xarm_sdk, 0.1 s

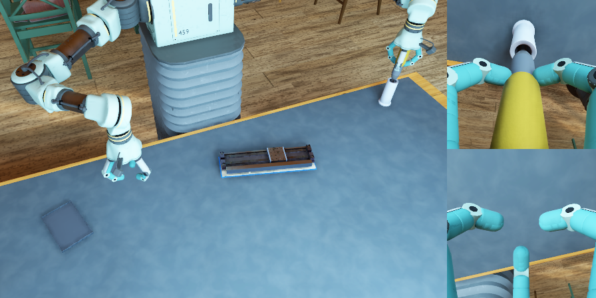R 483 -327 141, 1 0 -100, -76 -65 0, 40, tips 0 -28 133, 24 14 132, -24 14 133. L 358 679 170, -1 2 -100, 64 -76 -2, 24, tips 0 21 132, 17 -10 132, -17 -11 132. Base. Camera 1218 -331 986, -63 24 -73, 36 93 0
right.set_servo_cartesian([482.8, -326.9, 141.1, -179.7, -0.1, -49.6])
right.set_gripper_position(240)
right.move_thumb(0.0, -28.0, 132.8)
right.move_index(24.4, 13.8, 132.4)
right.move_middle(-24.5, 13.9, 132.6)
left.set_servo_cartesian([358.0, 678.7, 170.1, -178.9, -0.4, 40.1])
left.set_gripper_position(146)
left.move_thumb(0.0, 20.9, 131.8)
left.move_index(17.3, -9.8, 132.4)
left.move_middle(-16.7, -10.5, 131.7)
base.move(0.0, 0.0, 0.0)

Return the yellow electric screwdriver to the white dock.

right.set_servo_cartesian([482.7, -327.1, 141.1, -179.7, -0.1, -49.6])
right.set_gripper_position(239)
right.move_thumb(0.0, -27.6, 132.8)
right.move_index(24.5, 13.7, 132.3)
right.move_middle(-24.6, 13.9, 132.5)
left.set_servo_cartesian([357.9, 679.4, 164.4, -178.9, -0.3, 40.1])
left.set_gripper_position(56)
left.move_thumb(1.0, 6.9, 122.5)
left.move_index(-2.7, 4.2, 113.5)
left.move_middle(-2.1, -4.5, 122.5)
base.move(0.0, -0.1, 0.0)
